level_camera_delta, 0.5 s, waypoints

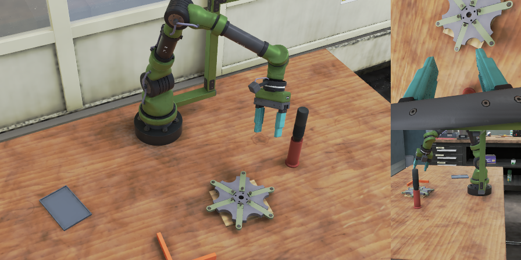R 243 1076 1172, -8 86 -51, -78 26 57, 58. Camera 1290, 2 68 74, 100 -3 0

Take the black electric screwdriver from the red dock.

R600437567552542479500
